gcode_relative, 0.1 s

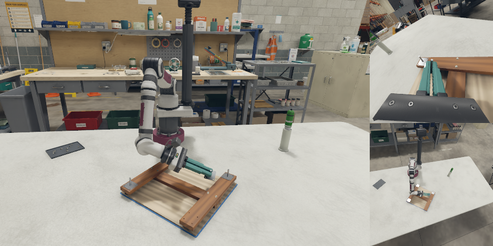R 445 113 836, 20 90 -39, 81 -37 -45, 5. Camera 1093 -66 1278, -92 13 -36, 13 99 2

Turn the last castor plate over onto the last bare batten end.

G91 G1 X15.9 Y-13.0 Z1.9 A-0.9 B-3.1 C-2.4 S0.3
